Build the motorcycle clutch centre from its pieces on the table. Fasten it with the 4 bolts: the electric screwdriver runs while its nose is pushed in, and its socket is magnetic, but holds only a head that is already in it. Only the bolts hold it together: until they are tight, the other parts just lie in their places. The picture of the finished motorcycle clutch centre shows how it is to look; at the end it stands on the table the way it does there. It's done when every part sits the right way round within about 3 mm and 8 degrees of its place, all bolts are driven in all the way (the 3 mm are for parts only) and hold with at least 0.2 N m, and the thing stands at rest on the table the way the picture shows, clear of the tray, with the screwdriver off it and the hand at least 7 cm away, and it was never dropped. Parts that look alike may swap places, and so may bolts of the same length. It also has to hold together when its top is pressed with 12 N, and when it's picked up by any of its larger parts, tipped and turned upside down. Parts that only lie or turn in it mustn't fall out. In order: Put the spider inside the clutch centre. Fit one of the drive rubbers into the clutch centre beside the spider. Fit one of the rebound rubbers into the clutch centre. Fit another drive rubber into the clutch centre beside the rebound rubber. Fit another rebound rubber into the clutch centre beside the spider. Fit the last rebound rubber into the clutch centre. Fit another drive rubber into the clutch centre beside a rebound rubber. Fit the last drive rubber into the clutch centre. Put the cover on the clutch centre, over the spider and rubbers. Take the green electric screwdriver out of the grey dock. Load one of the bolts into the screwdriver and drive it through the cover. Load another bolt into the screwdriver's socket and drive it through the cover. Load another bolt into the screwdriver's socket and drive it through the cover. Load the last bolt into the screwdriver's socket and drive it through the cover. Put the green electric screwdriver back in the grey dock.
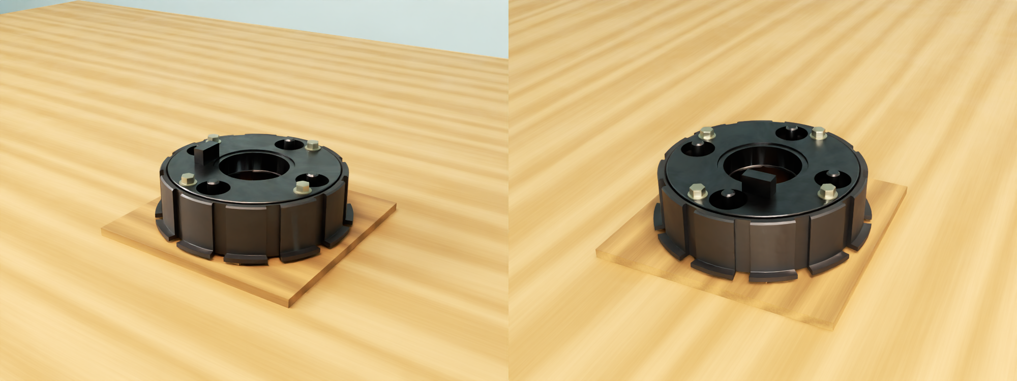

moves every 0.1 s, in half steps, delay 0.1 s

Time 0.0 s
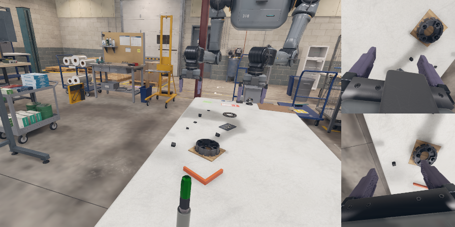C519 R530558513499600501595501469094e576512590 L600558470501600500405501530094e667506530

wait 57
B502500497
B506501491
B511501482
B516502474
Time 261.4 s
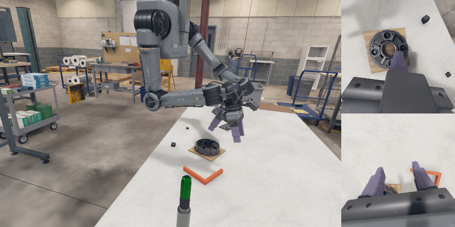C519 R580589433529595488448505415060e485559469 L558605484448584487454485588000e585535564

L472530516508526510500e503478451
L478530513506522510500e499480454
L483530510504516507500e497484462
L490530506503510503500
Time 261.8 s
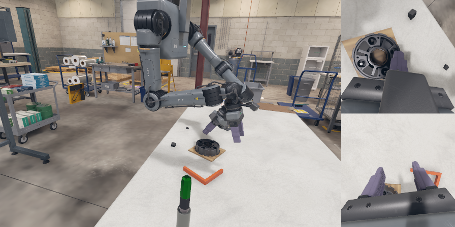C519 R580589433529595488448505415060e485559469 L551612487440580503474477594000e586529551

L495528505e494494480
L496524501
L500522500500500500500e496496489
R500500500 L498518500
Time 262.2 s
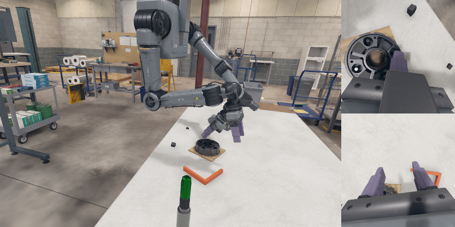C519 R580589433529595488448505415060e485559469 L550618488440580505476476594000e584528547

L500512498e500494492
hold
L502502499
hold
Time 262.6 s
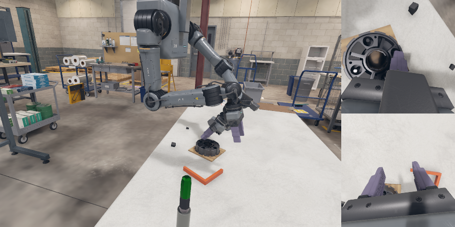C519 R580589433529595488448505415060e485558469 L551619488440580505476476594000e584527546

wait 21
L500502500
L502506500e503492495
L502510499
L505510497498500500500
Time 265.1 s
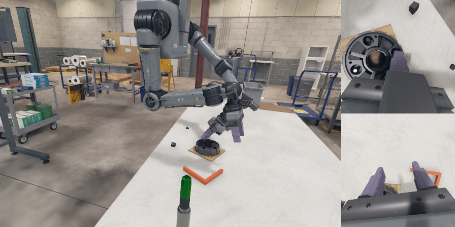C519 R580589433529595488448505415060e485558469 L551620488440580505476476594000e584526545

L500508500e503494495
L500508502
L502506499
L500506498e501496494
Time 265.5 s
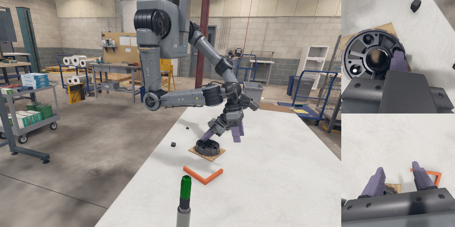C519 R580589433529595488448505415060e484558469 L551622487440580504476477594000e584525544

L500504500
L499504504
L499504506
L498504508
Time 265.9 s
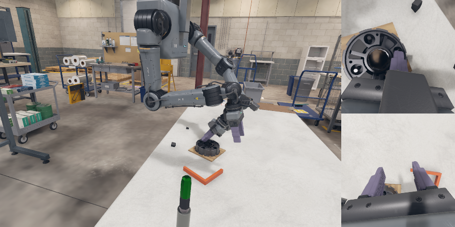C519 R580589433529595488448505415060e485558469 L551622487440580504476477594000e585525544

L498504508
L498504510
L497504512
L497504512
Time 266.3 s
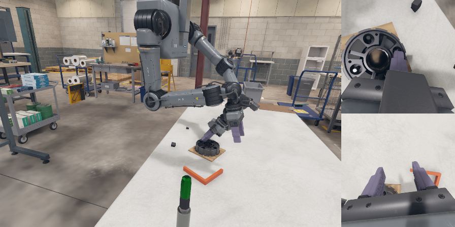C519 R580589433529595488448505415060e485558469 L551622488440580504476477594000e586525545

L497502512
L497502512
hold
L499502506
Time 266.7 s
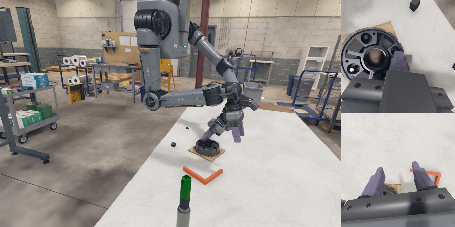C519 R580589433529595488448505415060e485558469 L551622489440580504476477594000e586525546

L499500506
L499494506
L500486502
L500476498500500500540
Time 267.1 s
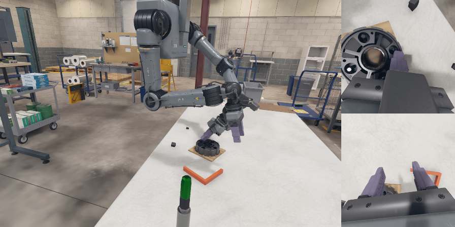C519 R580589433529595488448505415060e485558469 L551621490440580504476477594000e587525548

L502470499499500496540
L502468499498500489540e526478519
L500474498497500479540
L502480500495502470540e527478523
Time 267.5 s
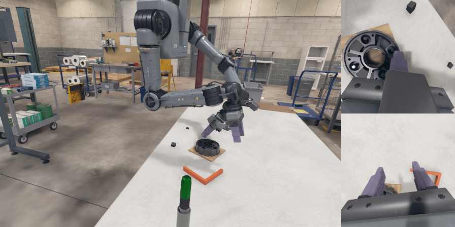C519 R580589433529595488448505415060e485558469 L551616489443582504475479594000e591522550

L502482500491502467540
L504480501492500465532
L504480499492500465500
L502482499493502468500
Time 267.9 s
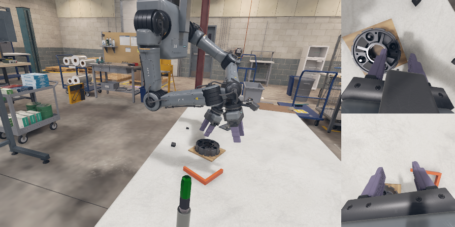C519 R580589433529595488448505415060e485559469 L552611490465594499471490595056e596518555

L502484499496500474500
L502488499496500481500
hold
hold
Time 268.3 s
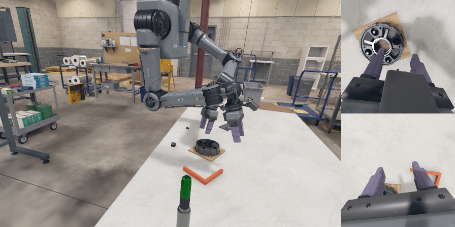C519 R580589433529595488448505415060e485559469 L553608489486599495471501596060e597516553

L500500500500500500500
hold
hold
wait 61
L499500506500498500500
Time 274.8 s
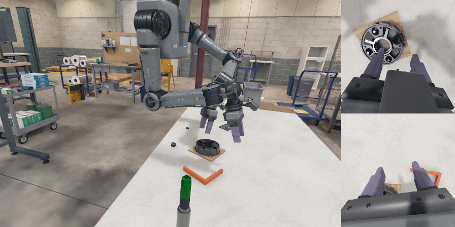C519 R580589433529595488448505415060e485559469 L553608489486599495471501596060e597516553

L495500513502494499496
L490502524502490499500
L488502534502484499500
L488504551504476499506
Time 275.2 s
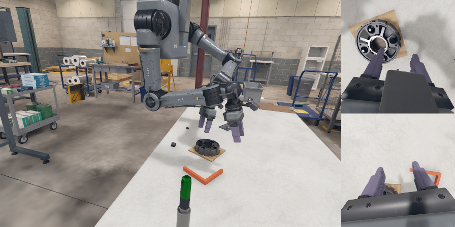C519 R580589433529595488448505415060e485559469 L551608493487599495465500594060e597517555

L488504561505472497500
L484506568505468497500
L483508572505466497500
L484508574505466497500e503510548
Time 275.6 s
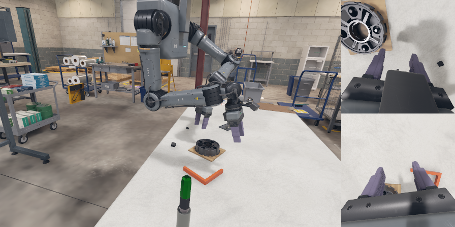C519 R580589433529595488448505415060e485559469 L548609507490599496445498584056e598520564

L483506572505466497500
L483504570505466497500
L481504572505466497500e504496534
L481502572505466497500
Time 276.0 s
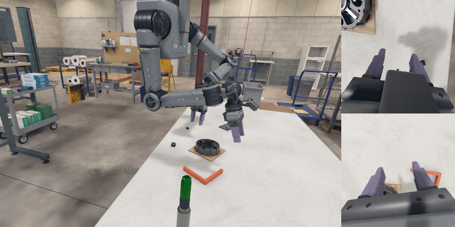C519 R580589433529595488448505415060e485559470 L544610525494600497423497564056e599522577

L483502570505466495500e499500539
L483506572505466497500
L483506570503466497500
L483506570503466497500
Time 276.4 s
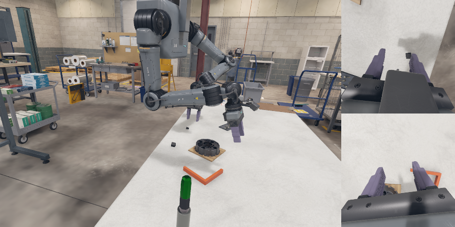C519 R580589433529595488448505415060e484558469 L541611538497600499410498544056e598522585

L484506568503468497500
L486510558503472497500
L490514549501478496500
L494520535500484498500
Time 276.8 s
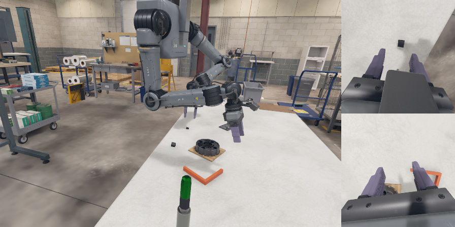C519 R580589433529595488448505415060e484558469 L537613553500600500402500521056e595524601

L495526521500490498500
L496526509
L498524501
L502518500500500500500
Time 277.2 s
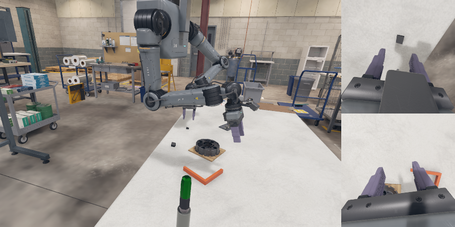C519 R580589433529595488448505415060e484558469 L536619556501600500401501517056e593525605

L502510500
L498504500
hold
hold
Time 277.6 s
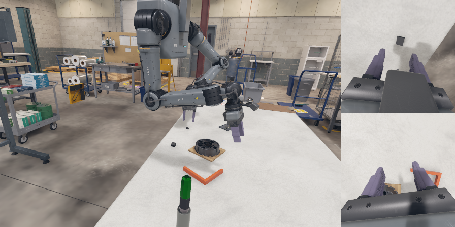C519 R580589433529595488448505415060e484558469 L536620556501600500401501516056e592525605

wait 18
L500502500
L502504500
L500508500500500500474
L500514500
L500520500
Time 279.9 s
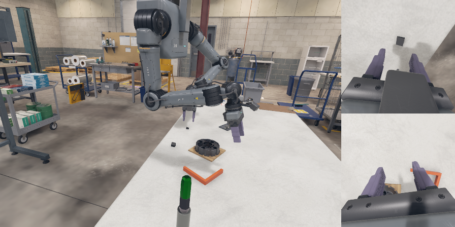C519 R580589433529595488448505415060e484558469 L536621556501600500401501516056e592525605

L500524500
L498524500500502500500
L498522500
L498520500
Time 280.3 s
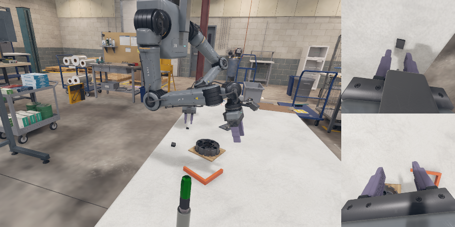C519 R580589433529595488448505415060e484558469 L536626556501600501401501517030e591526605

L500518500
L500516500
L500514500
L500512500
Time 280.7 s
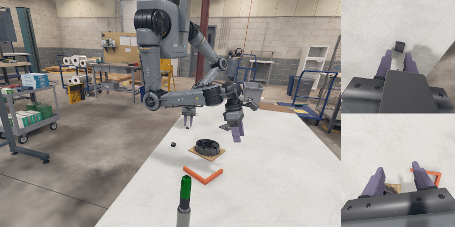C519 R580589433529595488448505415060e484558469 L536631556501600501402501517030e591528604

L500512500
L500512500
L500510500
L500508500
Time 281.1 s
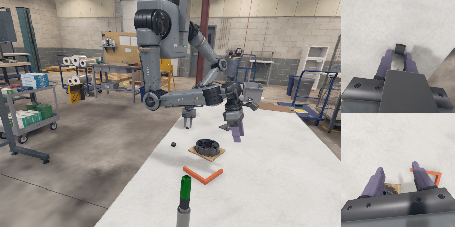C519 R580589433529595488448505415060e484558469 L536633556501600501402501517030e590528603

hold
L500502500
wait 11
L500500500
L500498500500500500482
hold
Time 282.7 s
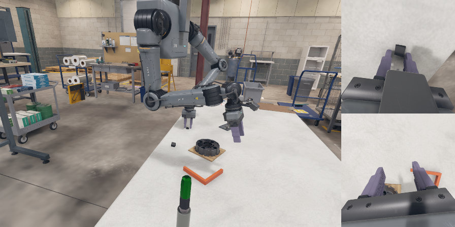C519 R580589433529595488448505415060e484558469 L536634556501600500402501517030e590528603

hold
hold
hold
hold
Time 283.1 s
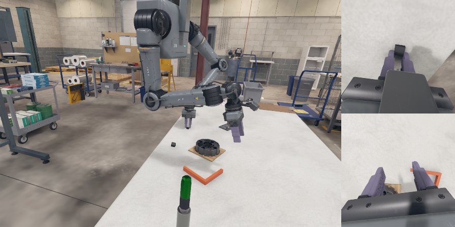C519 R580589433529595488448505415060e484558469 L536634556501600500402501517019e590528603

L500498500500500500492
L500492500
L500482500
L500470500
L500460502
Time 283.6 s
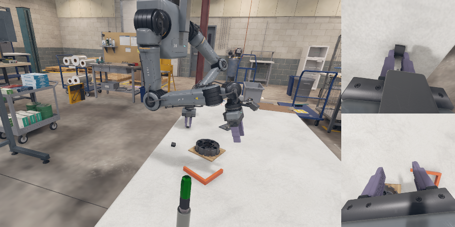C519 R580589433529595488448505415060e484558469 L536630556501600500402501517019e590527605

L500450500e509490506
L502446499
L502450499
L500462498
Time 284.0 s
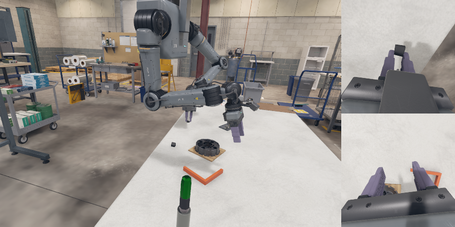C519 R580589433529595488448505415060e485558469 L536618556501600500402501517019e592525606

L500476500
L500486500
hold
hold
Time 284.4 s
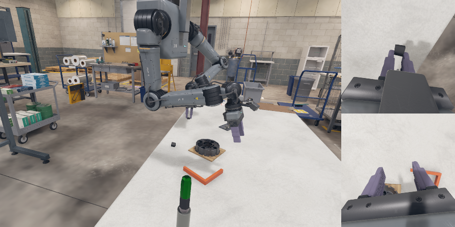C519 R580589433529595488448505415060e485558469 L536615556501600500402501517019e592525606

hold
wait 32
R500500502500502500500 L503500495498500500500
R499500506500504500484 L505500487494500501500
R502498511501508502500 L515500473488498499500
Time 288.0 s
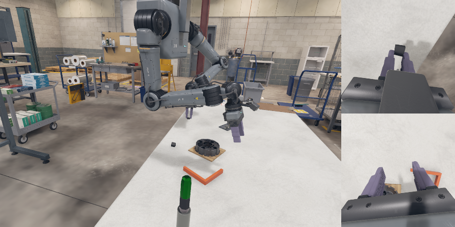C519 R580589433529595487447505415060e484558469 L537615555501600499402501517019e592525606

R505498514503512503500 L524500458482496500500e511476521
R510498519505518503500 L537502441476496498500
R511500523507522504500 L545500424467494498500
R510498527507526504500 L549498415464494497500
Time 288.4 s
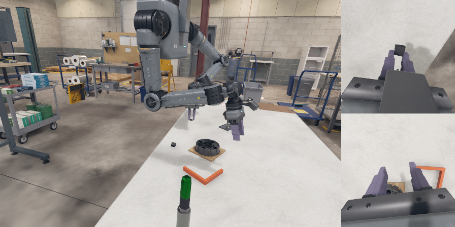C519 R581589437525596488438506422044e486559468 L542616545502599485401504514019e594520611

R510498529507528504500 L554496412464494497500e505480512
R511498529507528504500 L556496411463494499500
R513500530507528506500 L556496411461492499500
R513500532507530506500 L553498414461492499500e499508494
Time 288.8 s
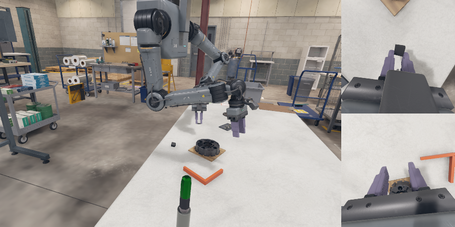C519 R583588442520597488425508435044e488558467 L552615528504593463401507509019e595517612

R513498532505530505500 L551498414461494499500
R513498530505530505500 L554496412461496501500
R513498530505530505500 L555494414463494501500
R513500532505530505500 L555492416463494501500e496520472
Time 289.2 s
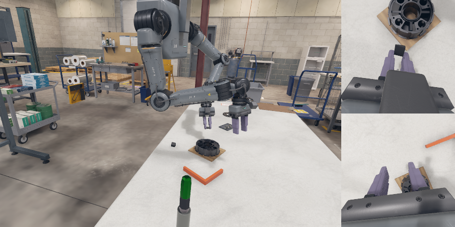C519 R586588449514598488412507454044e493557465 L564615509506579439400509502019e595520610

R513498532505530505500 L552492418463496501500
R513500530503528505500 L552490418463496501500
R511502529503526505500 L552492420463496501500
R508506527503522505500 L550494421464496504500e484534453
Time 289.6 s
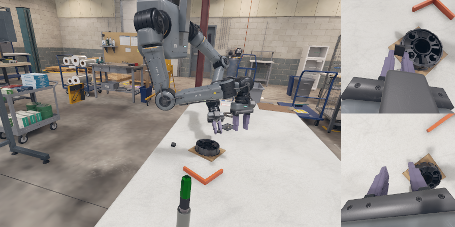C519 R589588457506599489403504478044e500556465 L577613489508556418400507495019e592527601

R507510522501518502500 L549496423464496504500
R505516515501514502500 L543494432468496503500
R501520513501510502500 L534496444475498502500
R501520513 L526498461481498502500
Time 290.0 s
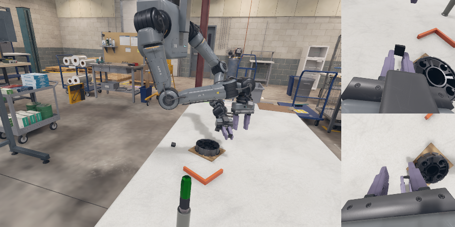C519 R590590461503599490401502490044e501555465 L586612475509537407400503492019e589533593

R502520509500502500500 L516498475487498501500
R500520508 L507498487
R499518506
R499512504
